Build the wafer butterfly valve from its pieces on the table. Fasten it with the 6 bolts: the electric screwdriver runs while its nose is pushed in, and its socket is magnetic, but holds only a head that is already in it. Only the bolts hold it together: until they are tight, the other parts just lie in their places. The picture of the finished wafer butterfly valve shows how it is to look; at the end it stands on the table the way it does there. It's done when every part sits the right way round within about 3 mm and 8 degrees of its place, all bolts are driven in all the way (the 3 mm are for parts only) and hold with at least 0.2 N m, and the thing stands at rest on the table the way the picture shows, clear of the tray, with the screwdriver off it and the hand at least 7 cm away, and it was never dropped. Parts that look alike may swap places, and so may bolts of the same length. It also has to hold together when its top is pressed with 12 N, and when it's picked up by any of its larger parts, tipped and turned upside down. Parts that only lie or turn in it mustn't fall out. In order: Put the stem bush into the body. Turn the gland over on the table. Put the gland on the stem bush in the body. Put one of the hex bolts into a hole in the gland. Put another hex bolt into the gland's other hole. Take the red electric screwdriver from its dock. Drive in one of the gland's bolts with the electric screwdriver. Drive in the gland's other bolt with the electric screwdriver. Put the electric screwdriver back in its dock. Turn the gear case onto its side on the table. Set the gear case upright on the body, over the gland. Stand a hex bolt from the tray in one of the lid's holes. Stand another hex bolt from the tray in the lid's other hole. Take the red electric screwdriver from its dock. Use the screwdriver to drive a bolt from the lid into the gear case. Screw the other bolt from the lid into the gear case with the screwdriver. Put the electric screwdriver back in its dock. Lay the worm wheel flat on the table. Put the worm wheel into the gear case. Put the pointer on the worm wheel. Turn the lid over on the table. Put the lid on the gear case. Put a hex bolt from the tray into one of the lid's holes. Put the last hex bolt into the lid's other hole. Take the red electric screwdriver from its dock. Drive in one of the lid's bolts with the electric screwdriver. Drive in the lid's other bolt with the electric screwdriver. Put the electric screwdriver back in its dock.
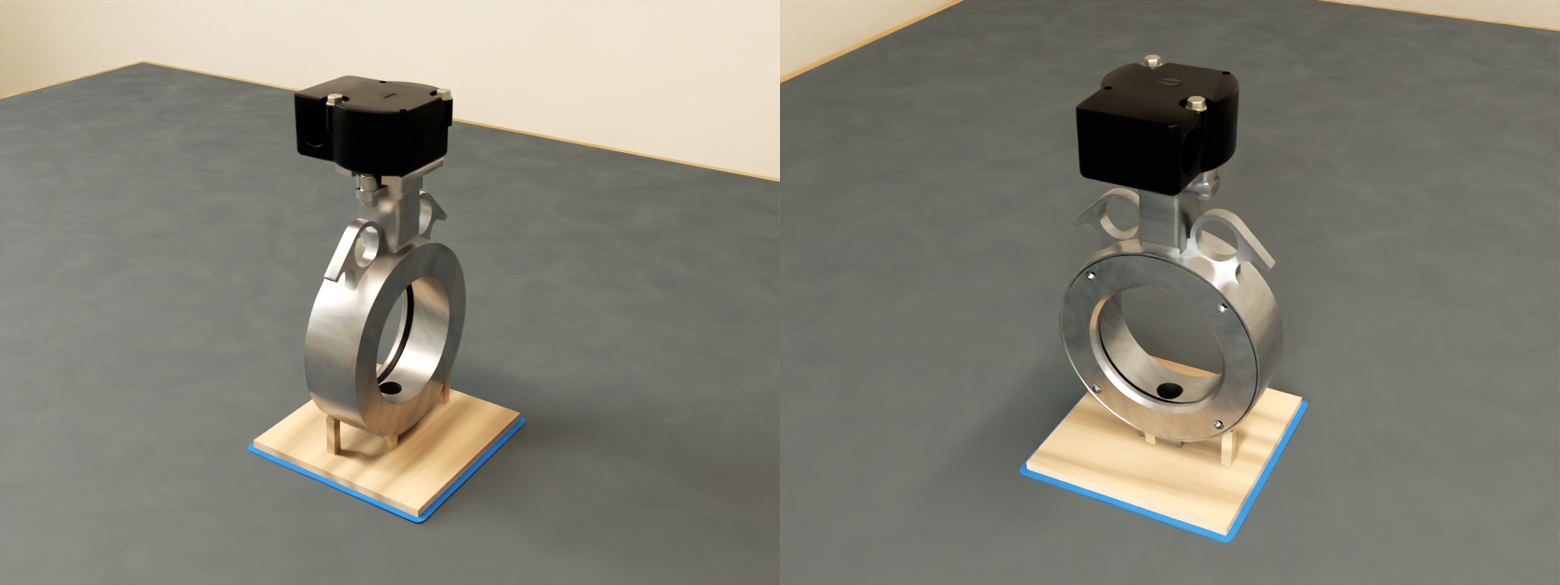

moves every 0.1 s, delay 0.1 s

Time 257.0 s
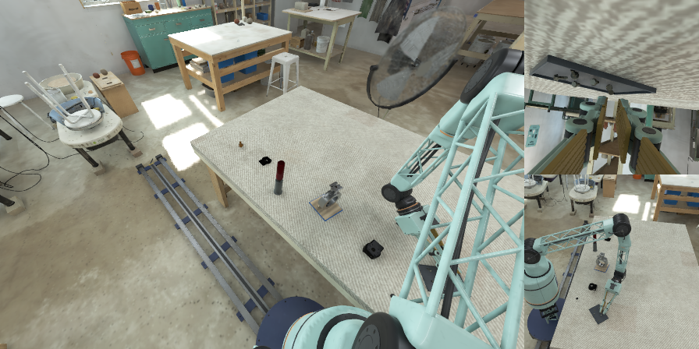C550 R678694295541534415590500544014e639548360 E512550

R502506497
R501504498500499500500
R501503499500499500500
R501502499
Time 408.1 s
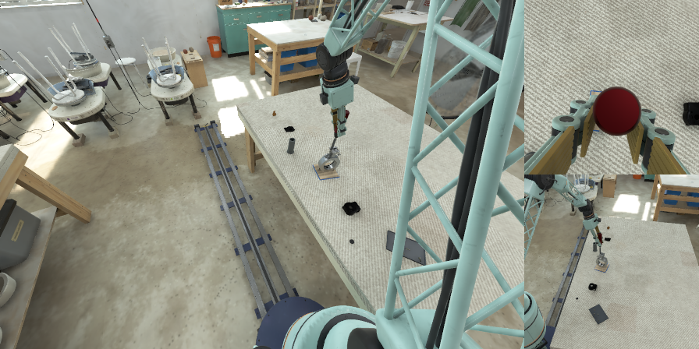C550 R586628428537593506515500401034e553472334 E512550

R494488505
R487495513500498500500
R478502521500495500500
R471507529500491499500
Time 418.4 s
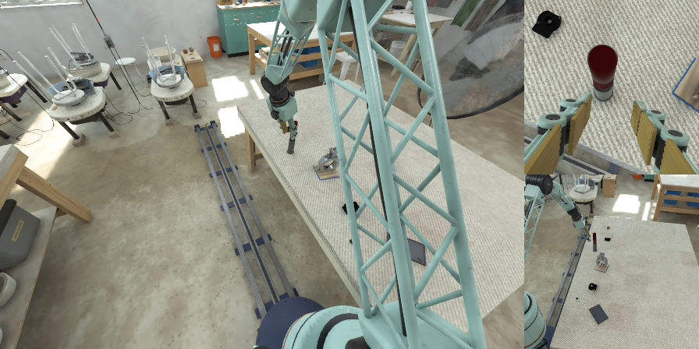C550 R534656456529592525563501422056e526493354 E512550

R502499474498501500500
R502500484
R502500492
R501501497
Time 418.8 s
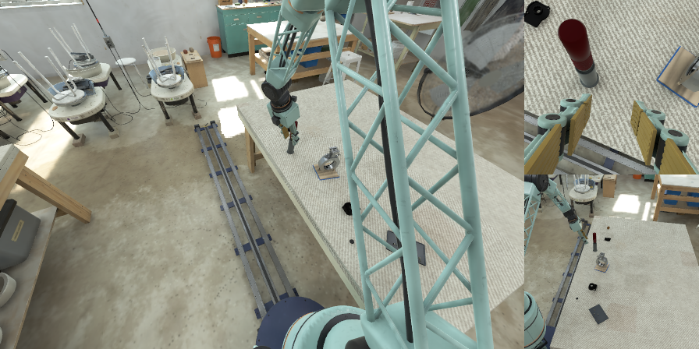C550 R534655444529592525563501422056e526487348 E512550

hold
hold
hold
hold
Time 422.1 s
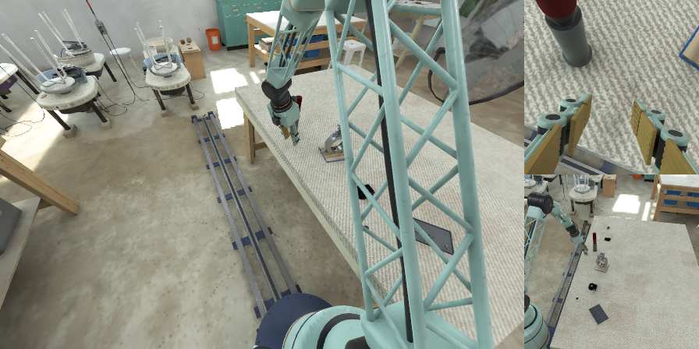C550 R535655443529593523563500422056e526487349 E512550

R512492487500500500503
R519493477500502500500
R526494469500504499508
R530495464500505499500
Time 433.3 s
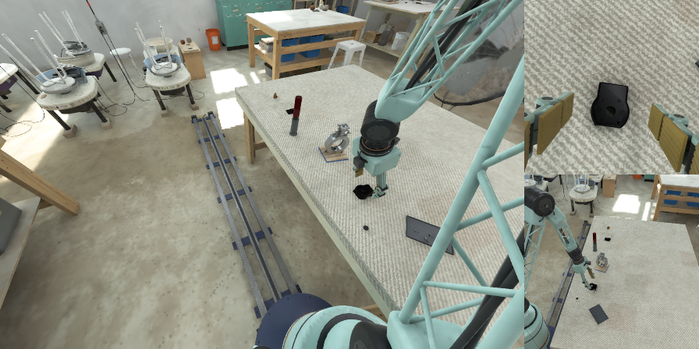C550 R604648364534593511529500404103e567460316 E512550

R504517500500500500494
R502514501500500499500
R501510500
R501507500
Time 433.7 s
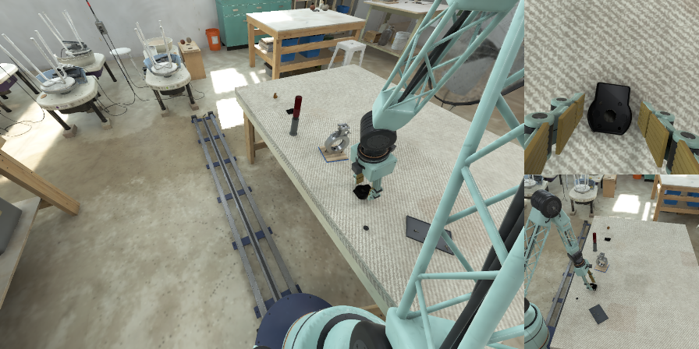C550 R605657365535593510528499404075e569465324 E512550

R502506499
R501505500
R501503500
R501502500
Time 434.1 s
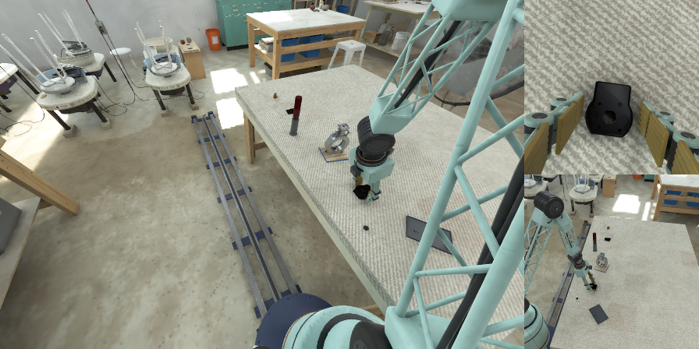C550 R606660364535593510528500404075e570467327 E512550

R501502500
hold
R500501500
R500501500
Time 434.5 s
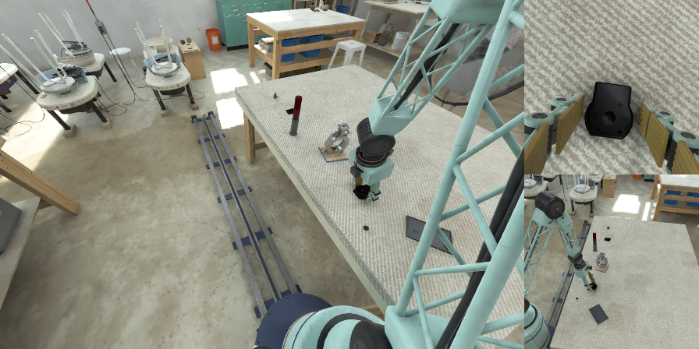C550 R606661364535593510528500404075e571468327 E512550

R500501500
hold
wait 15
R500500501
hold
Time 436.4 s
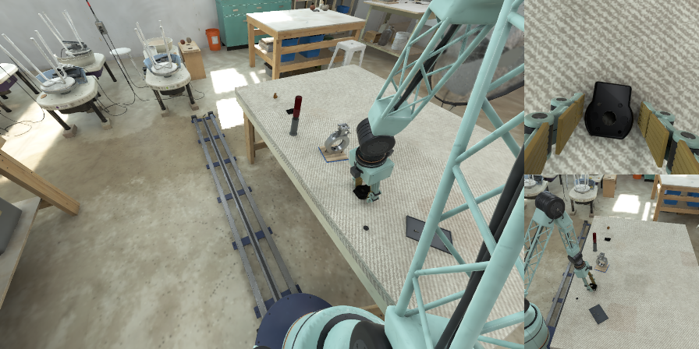C550 R606661364535593510528500404075e571468328 E512550

R500500502
hold
hold
hold
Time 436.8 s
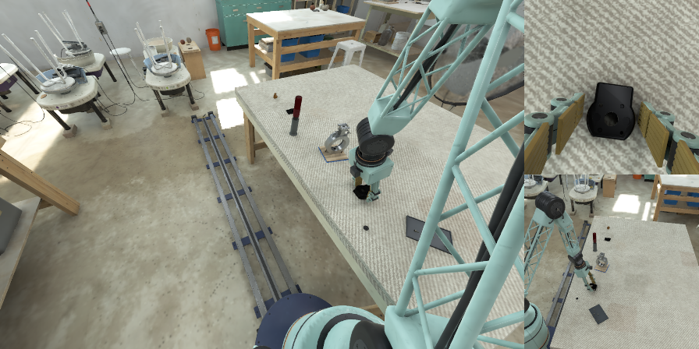C550 R606661365535593510528500404075e571468328 E512550

R500499500500500500478
hold
R500500500
hold
hold
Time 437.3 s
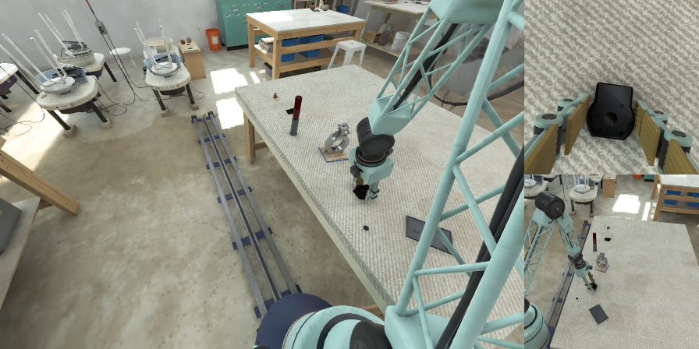C550 R606661365535593510528500404061e571468328 E512550

hold
hold
R500501500500500500490
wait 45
R500500500
R500494500500500499500
R500486501499501499500
R500486501496504497500
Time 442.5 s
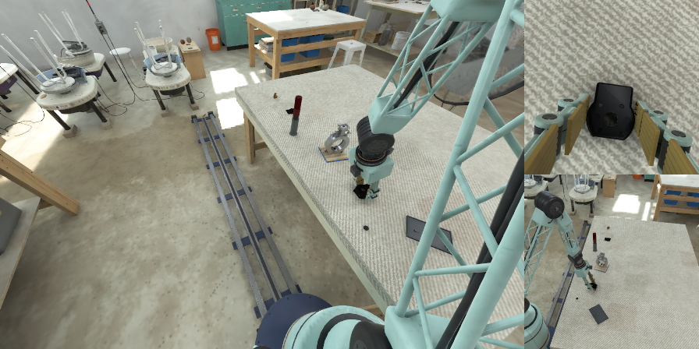C550 R606659365536593510528499404060e570467327 E512550

R500494502494506496500
R499498502492507495500
R499497502491507495500
R499497502489508496500
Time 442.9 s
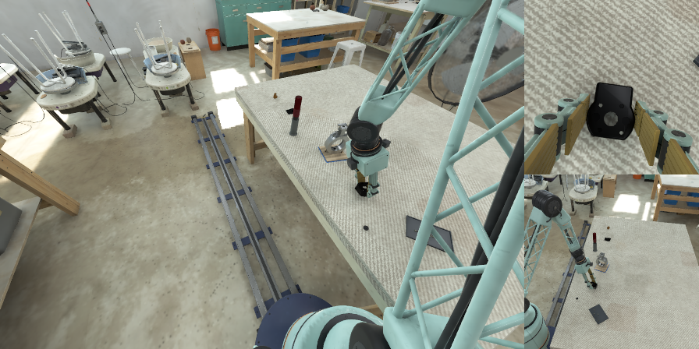C550 R606656366541591498519489402060e566467327 E512550

R499498503487509498500
R500499503486510500500
R502499503485510502500
R503499502485510505500
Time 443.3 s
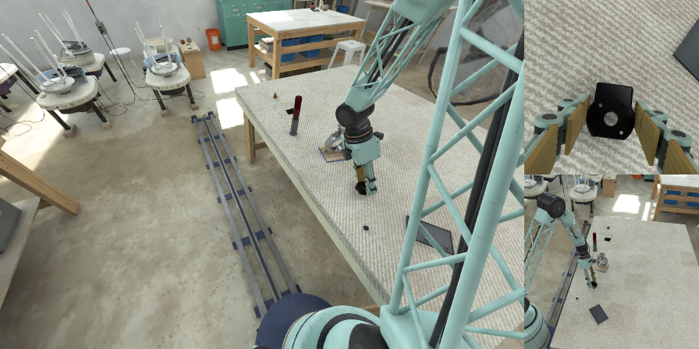C550 R606655367542588478507473404060e564473335 E512550

R503499502486510507500
R503499502487510508500
R504499502488510510500
R505499502489510512500
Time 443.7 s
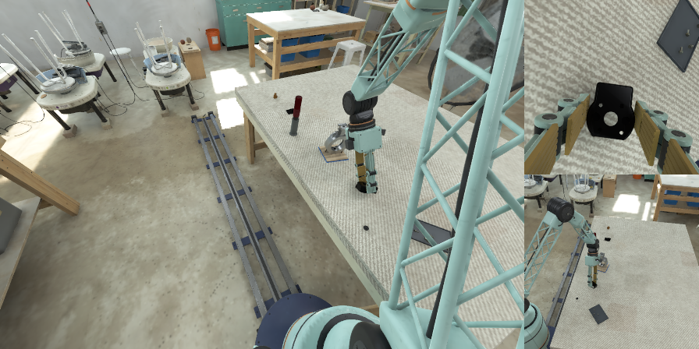C550 R606654368526584452497451413060e572482345 E512550

R505499501491510513500
R505499500492510514500
R505500500494510515500
R506500499495510515500
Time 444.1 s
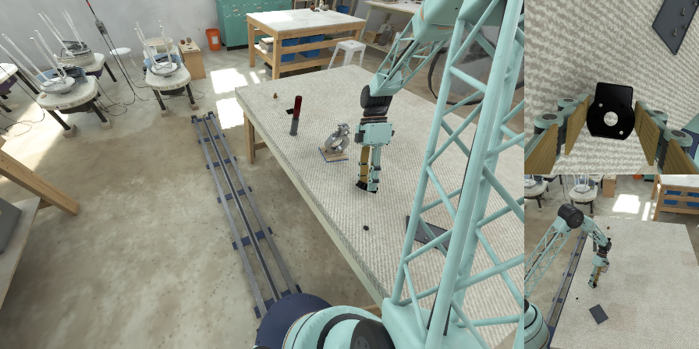C550 R607653369504580440496441420060e584491350 E512550

R506499499496510516500
R506500498498509516500
R506500498500510516500
R505500497501510516500
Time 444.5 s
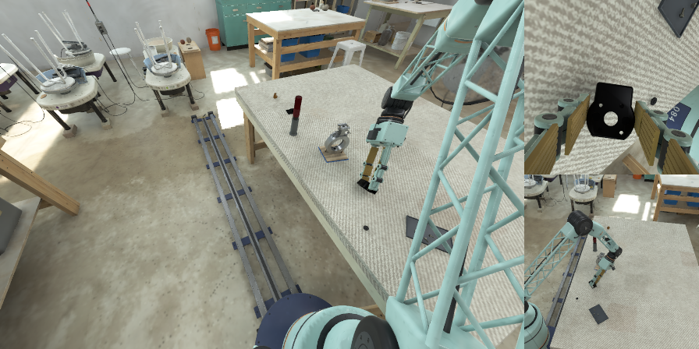C550 R609653369474574438500436423060e599499352 E512550

R504500497503510517500
R504500497504510516500
R504500497505510516500
R504500497506510515500
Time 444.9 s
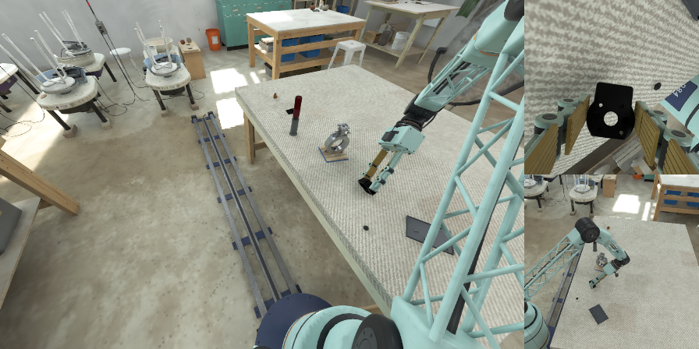C550 R610652368449568447505440420060e614503348 E512550

R503500497508510515500
R503500496509510514500
R503501496509510513500
R503501496510510512500
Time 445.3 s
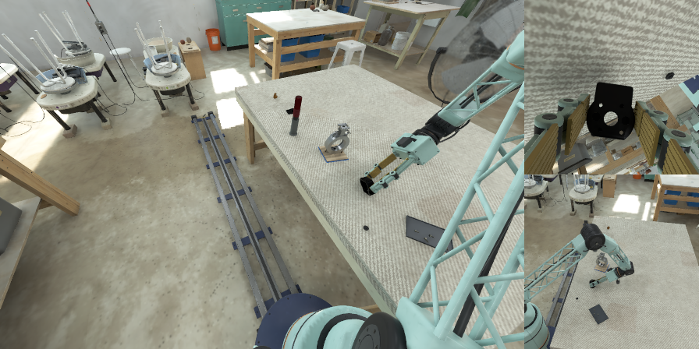C550 R611652367429560463505452413060e628507342 E512550

R503501497511510512500
R503501497512510511500
R502502497513511510500
R501502496513511508500
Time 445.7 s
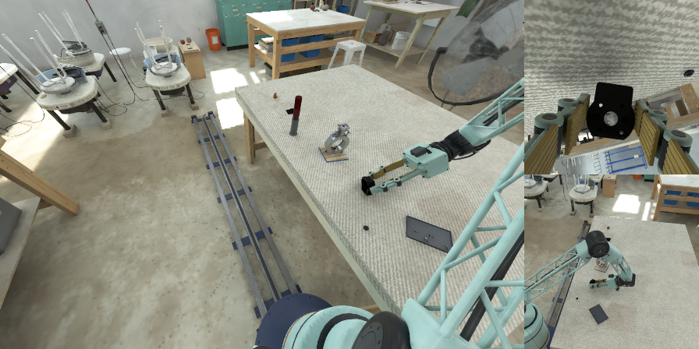C550 R612653367417552481500466406060e640509335 E512550

R501503496513510508500
R501504496513510507500
R501504496513510506500
R500504496513510505500
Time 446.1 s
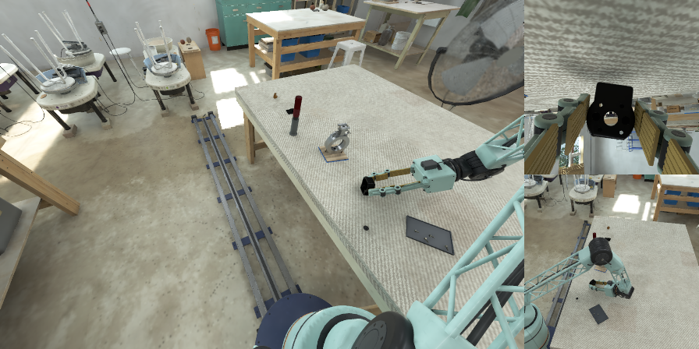C550 R612654365409541507487487402060e651512327 E512550

R500504498511508504500
R501505499507505502500
R500506499
R500506499
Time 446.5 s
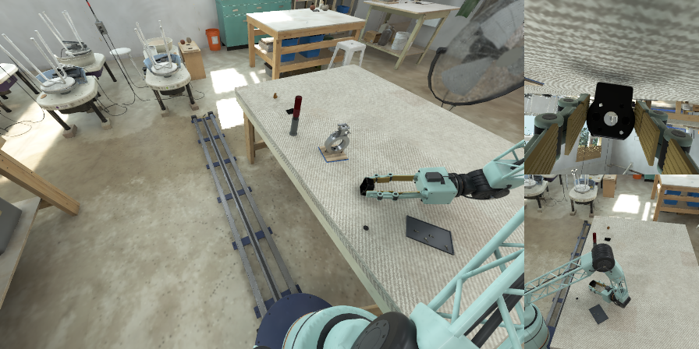C550 R612656365409535522476501403060e659515321 E512550

R500505500
R500503500
R499502500
R500502500
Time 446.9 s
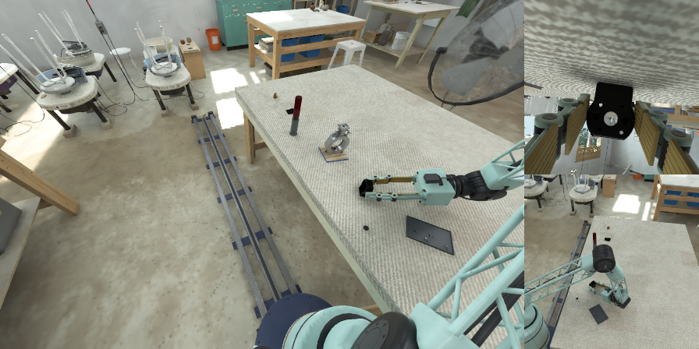C550 R612658365409535522477500403060e660517322 E512550

R500502500
R500502500
hold
hold
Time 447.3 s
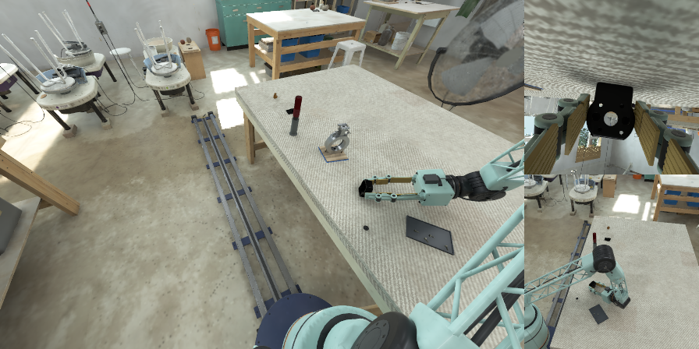C550 R612659365409535522477500403060e660517322 E512550

hold
hold
hold
hold
hold
hold
hold
hold
hold
hold
hold
hold
hold
hold
hold
hold
R500502499
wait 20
R500502499500500500514
hold
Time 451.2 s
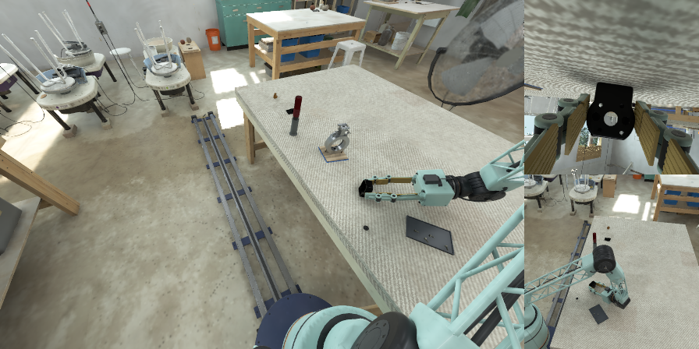C550 R612659365409535522477500403060e660518322 E512550

hold
hold
hold
hold
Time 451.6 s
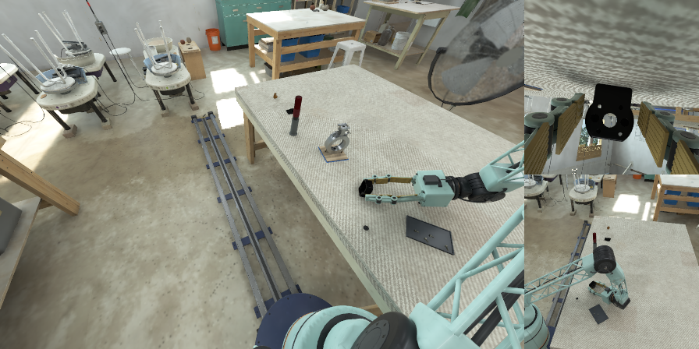C550 R612659364409534522477500403075e660518322 E512550

hold
R503495499
R506490499
R507489498
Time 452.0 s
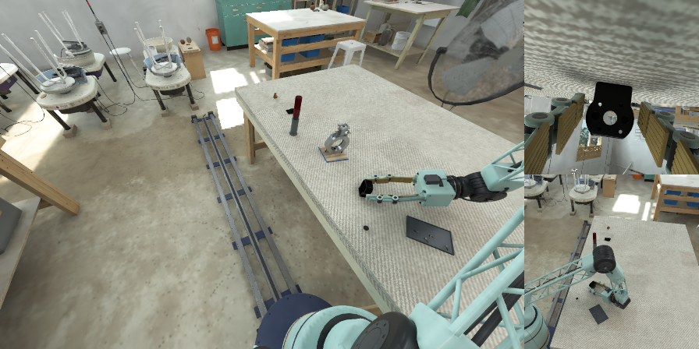C550 R613658364409534522477500403075e660518322 E512550

R506492499
R504496499
hold
hold
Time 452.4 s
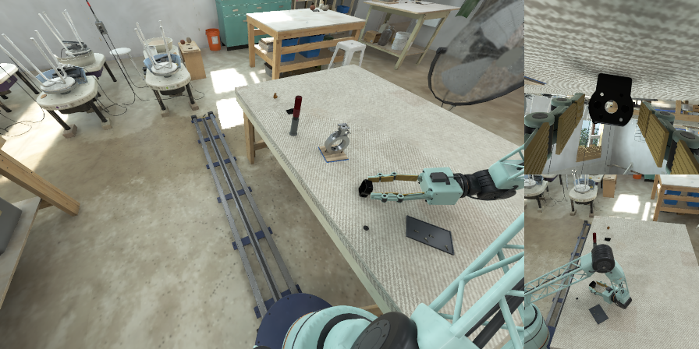C550 R615655363409535522477500403075e660515319 E512550

hold
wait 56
R500499500
R500490501500496499500
R500480502499492498505
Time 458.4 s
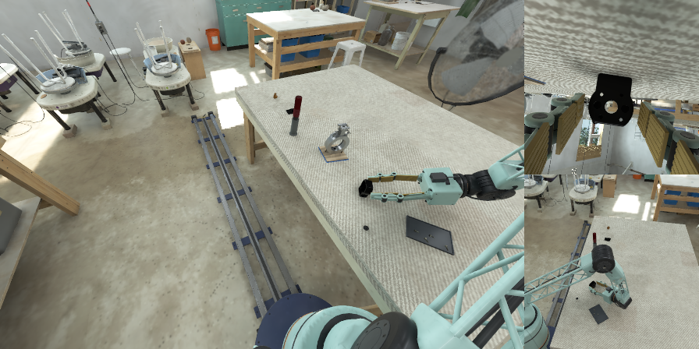C550 R615655364409534522477500403075e660515319 E512550

R499476503499485498500
R500478504499478498500
R499483505499474498496
R498485505499473498500
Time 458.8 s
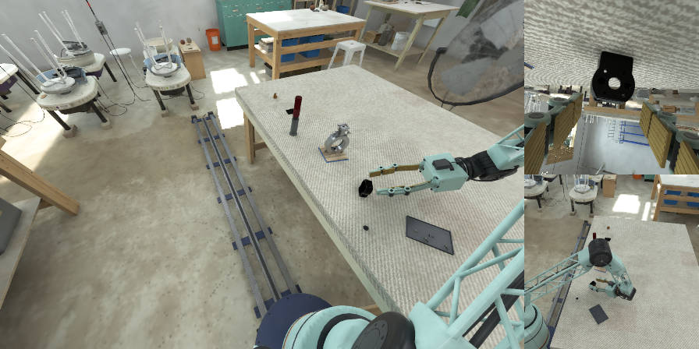C550 R615646365408538503497500400080e651510324 E512550

R498486505499473498500
R497486505499473499500
R497487504499473499503
R497488504499473499500
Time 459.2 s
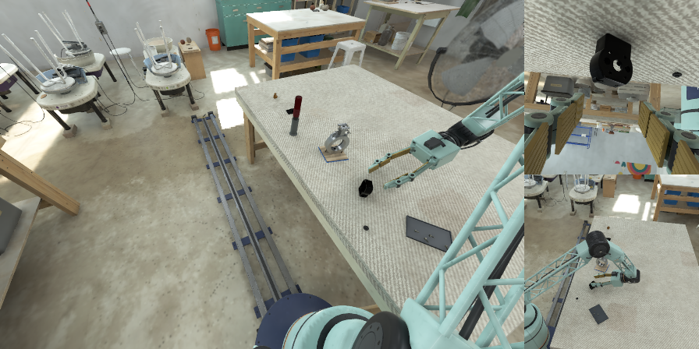C550 R615639367416542467536498407076e639511338 E512550

R496486504499473499500
R495486504498473499500
R494486503498473500500
R494486504498473500500
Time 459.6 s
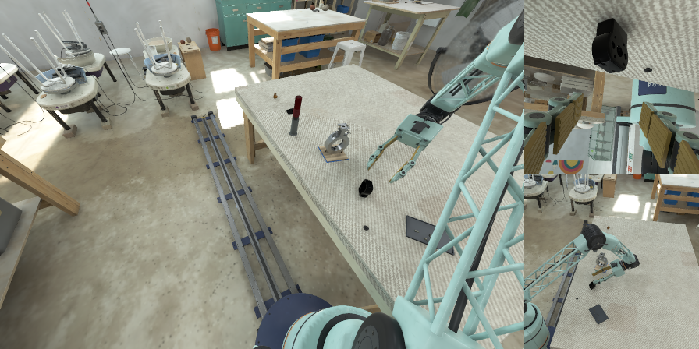C550 R614633369436544437568496427079e623512350 E512550

R493486503499473499500
R492487502499472499500
R490488502498472499505
R488490504498472499503
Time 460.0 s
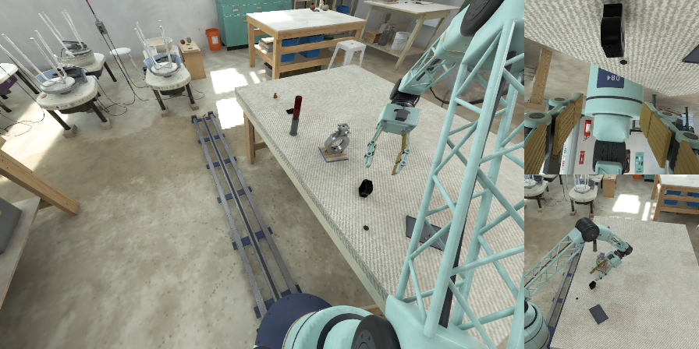C550 R611627370461545420589495454079e605510358 E512550

R487492504498473500500
R486495505499474500500
R485499504499475499500
R483502503499475499500
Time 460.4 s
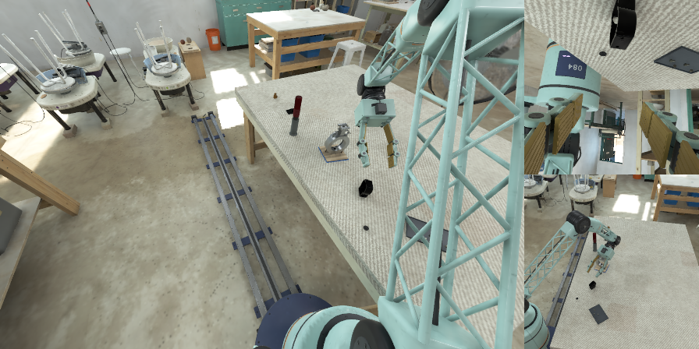C550 R605623372499543410600495496082e584507363 E512550

R486508502499474500500
R487511501499473500500
R490512500499473499500
R491513499499473500503
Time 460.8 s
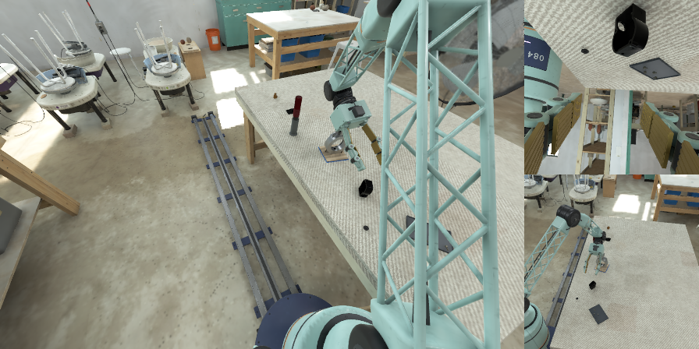C550 R599626372533541415594495534082e564504365 E512550

R494514499499474500500
R495515498500474500500
R496515498500473501500
R495513497499473501500
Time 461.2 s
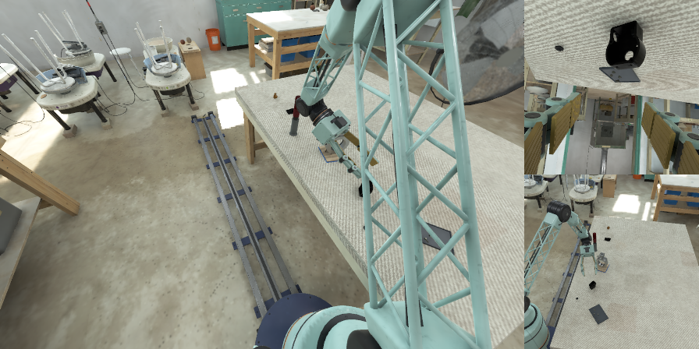C550 R596632372564539433574496568085e545501363 E512550

R496514496499474501500
R498516495499474501500
R499519496499477501505
R499521496499482501500
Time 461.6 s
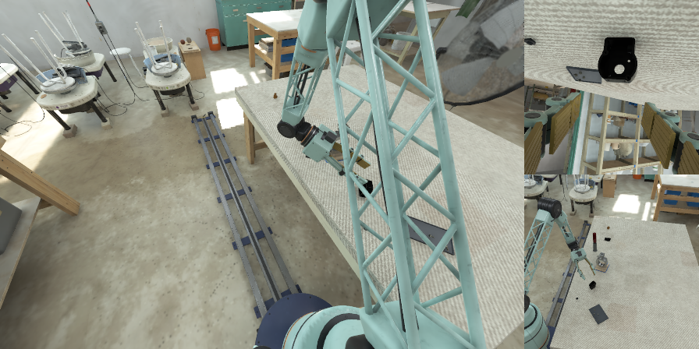C550 R595638370585537462541499591085e530498359 E512550

R501518497499489501500
R502513497500496501496
R502507498
hold
